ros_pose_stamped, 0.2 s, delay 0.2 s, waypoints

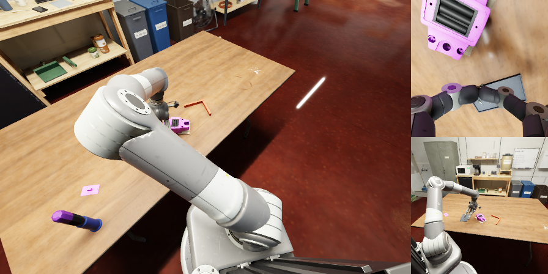R 563 276 92, -4 17 -98, -98 -22 0, 0, tips 0 -13 158, 30 120 161, 0 9 160, -30 115 165. Base. Camera 11 143 768, 56 -11 -82, -19 -98 0
pose: {position: {x: 0.5628, y: 0.2760, z: 0.0922}, orientation: {x: -0.778, y: 0.623, z: 0.068, w: 0.054}}
gripper: {position: 0.0000}
thumb: {thumb_x: 0.0000, thumb_y: -0.0129, thumb_z: 0.1577}
index: {index_x: 0.0303, index_y: 0.1199, index_z: 0.1613}
middle: {middle_x: 0.0000, middle_y: 0.0086, middle_z: 0.1602}
ring: {ring_x: -0.0303, ring_y: 0.1152, ring_z: 0.1647}
base: {forward: 0.0000, left: 0.0000, turn_left: 0.000}

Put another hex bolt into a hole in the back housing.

pose: {position: {x: 0.5842, y: 0.2026, z: 0.0866}, orientation: {x: -0.769, y: 0.639, z: 0.004, w: 0.025}}
thumb: {thumb_x: 0.0000, thumb_y: -0.0118, thumb_z: 0.1567}
index: {index_x: 0.0303, index_y: 0.1192, index_z: 0.1613}
middle: {middle_x: 0.0000, middle_y: 0.0071, middle_z: 0.1594}
ring: {ring_x: -0.0303, ring_y: 0.1166, ring_z: 0.1633}
base: {forward: 0.0001, left: 0.0000, turn_left: 0.001}
